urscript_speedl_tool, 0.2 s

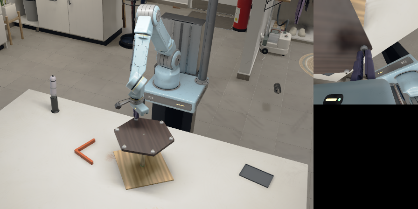R -43 1039 1456, 0 99 11, -60 -8 79, 6. Base. Camera 1266, 3 56 83, 100 -6 0

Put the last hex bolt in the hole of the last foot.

speedl(in_tool([-0.001, -0.001, 0.005, 0.01, -0.28, 0.02]), a=5)
rq_move(255)
set_base([0.000, 0.000, 0.00])
